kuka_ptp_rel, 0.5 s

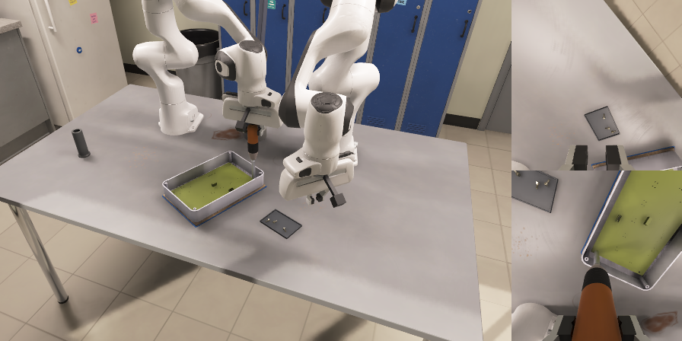R joints 29 9 33 124 -6 48 65, 327 123 234, -1 0 -100, 0 -100 0, 36. L joints -40 4 35 133 -3 44 43, 571 399 219, 0 0 -100, 71 -71 0, 16. Camera 1345 541 880, -75 -30 -59, -37 93 -1

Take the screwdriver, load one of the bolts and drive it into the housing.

R: PTP_REL {A1 0.02, A2 0.07, A3 -0.02, A4 0.03, A5 -0.06, A6 -0.09, A7 0.04}
R: GRIP(0.3)
